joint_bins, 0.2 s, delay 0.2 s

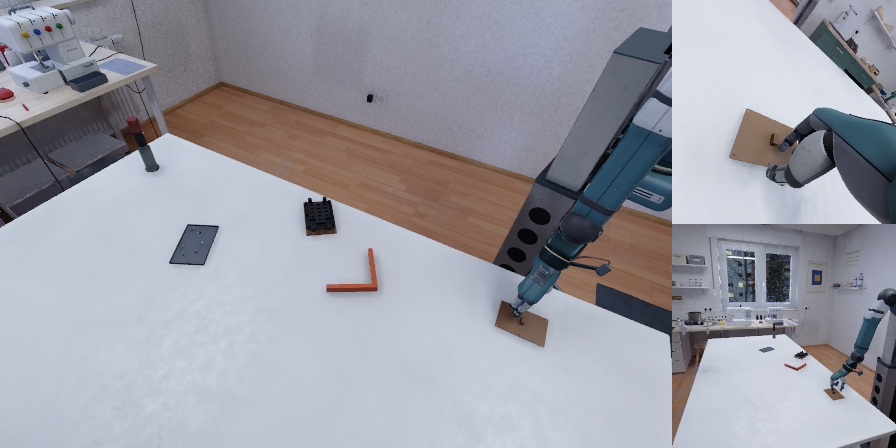R joints 100 45 123 -20 0, -3 -467 23, 2 8 -100, -17 -98 -9, 15, tips 15 26 125, 14 69 126, 7 43 75. Torso joints 641. Base. Camera -24 -1133 780, -47 52 -71, 73 69 2

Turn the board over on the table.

128 118 133 133 128 25 128 128 128 128 127 128 128 128 128 128 128 128 128
